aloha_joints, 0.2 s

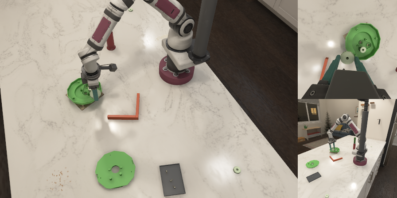R joints -12 35 102 -27 50 19, 409 45 92, 3 -16 -99, -19 -97 15, 46. Camera 464 763 943, -23 -56 -80, -92 39 -1
[-0.206, 0.615, 1.785, -0.471, 0.879, 0.338, 0.58]

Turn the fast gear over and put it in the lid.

[-0.170, 0.607, 1.772, -0.452, 0.904, 0.121, 0.46]
